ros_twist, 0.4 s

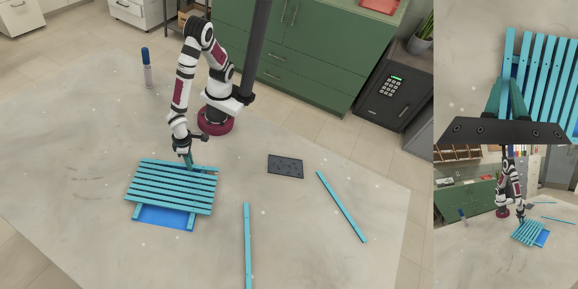R 285 65 30, -9 18 -98, 89 45 0, 17. Camera 809 435 902, -59 -30 -75, -54 84 9

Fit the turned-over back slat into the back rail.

twist: {linear: {x: -0.006, y: 0.001, z: -0.003}, angular: {x: 0.00, y: 0.00, z: 0.00}}
gripper: {position: 0.000}
